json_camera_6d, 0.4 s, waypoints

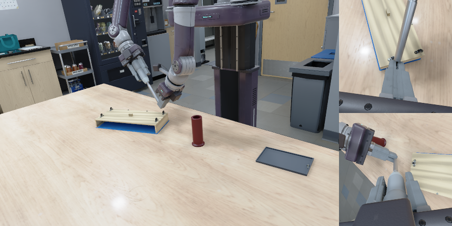R -110 -156 1055, 50 85 -17, -80 52 29, 36. L -31 -36 1026, -35 56 75, 73 -33 59, 2. Base. Camera 487, -10 -92 -39
{"right": {"position": [-0.110, -0.156, 1.055], "rotation": [-0.335, 0.006, -0.942, -0.802, 0.524, 0.288], "gripper": 0.036}, "left": {"position": [-0.031, -0.036, 1.026], "rotation": [-0.580, -0.761, 0.291, 0.734, -0.333, 0.592], "gripper": 0.002}, "base": [0.000, 0.000, 0.000]}

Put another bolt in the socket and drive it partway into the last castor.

{"right": {"position": [-0.111, -0.158, 1.055], "rotation": [-0.337, 0.001, -0.941, -0.799, 0.528, 0.287], "gripper": 0.000}, "left": {"position": [-0.031, -0.036, 1.026], "rotation": [-0.581, -0.759, 0.295, 0.734, -0.331, 0.593], "gripper": 0.017}, "base": [0.000, 0.000, 0.000]}
